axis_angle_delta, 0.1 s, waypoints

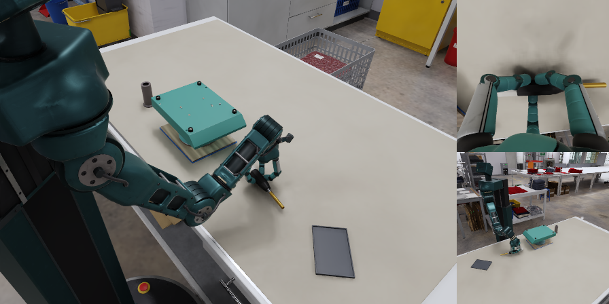R 296 434 19, 3 -3 -100, 29 -96 3, 21, tips 0 -13 144, 11 6 145, -27 16 151. Base. Camera 450 -329 813, -25 70 -67, 94 33 1

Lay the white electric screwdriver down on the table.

position: 0.0 0.0 -0.3; gripper: 0.7; thumb: 0.0 0.8 -0.5; index: -1.8 -1.0 -1.4; middle: 3.6 -2.1 -2.3
base: 0.0 0.0 0.0
